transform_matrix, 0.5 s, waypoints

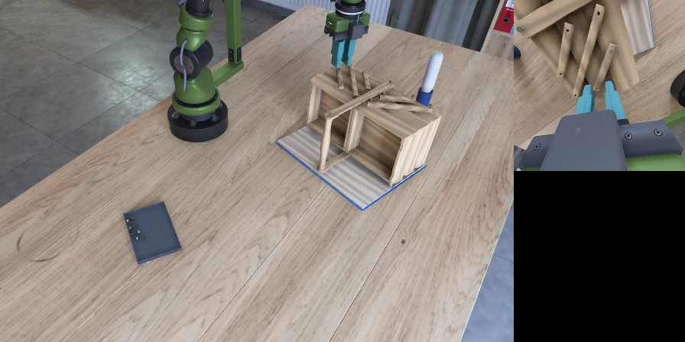R 316 211 972, -1 0 -100, -49 -87 0, 20. Camera 708 -728 1533, -41 59 -69, 82 57 1
matrix: 0.872 -0.490 -0.008 0.316 -0.490 -0.872 -0.001 0.211 -0.007 0.005 -1.000 0.972; gripper: 0.020

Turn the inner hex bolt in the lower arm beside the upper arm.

matrix: 0.999 -0.032 -0.009 0.343 -0.032 -0.999 0.000 0.166 -0.009 0.000 -1.000 0.968
